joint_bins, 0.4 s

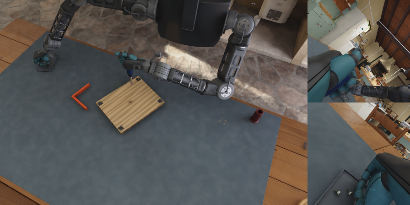R joints 4 98 -70 68 38 -14 117, 227 -889 2, 4 -9 -100, 28 -95 10, 0, tips 18 38 106, 19 51 108, 6 44 67, -10 42 60. L joints 33 3 -62 110 72 -32 57, 268 -283 338, -67 -74 3, -74 67 -4, 0, tips 54 -100 78, 22 -39 75, 5 -39 76, -11 -36 74. Torso joints 317. Base. Camera 1037 94 1172, -52 -15 -84, -27 96 0

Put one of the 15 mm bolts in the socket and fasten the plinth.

127 138 128 136 134 129 127 0 128 128 128 128 128 128 128 128 128 128 128 128 128 128 128 128 128 128 128 0 128 128 128 128 128 128 128 128 128 128 128 128 128 128 128 128
